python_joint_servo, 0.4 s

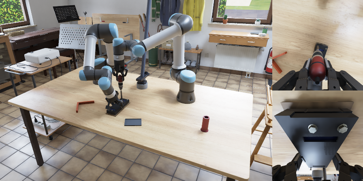R joints 29 32 95 100 76 -155, 424 1 32, -50 0 -87, 0 -100 0, 72. L joints 45 5 106 111 90 61, 318 -28 206, 0 1 -100, -26 96 1, 34. Camera 1565 768 819, -79 -42 -44, -46 89 -2
right.servo_j([0.506, 0.563, 1.659, 1.752, 1.328, -2.699])
right.gripper.move(0.072)
left.servo_j([0.791, 0.081, 1.854, 1.934, 1.578, 1.056])
left.gripper.move(0.034)

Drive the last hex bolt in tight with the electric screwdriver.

right.servo_j([0.506, 0.562, 1.660, 1.755, 1.328, -2.697])
right.gripper.move(0.060)
left.servo_j([0.751, 0.008, 1.849, 1.860, 1.574, 1.016])
left.gripper.move(0.024)
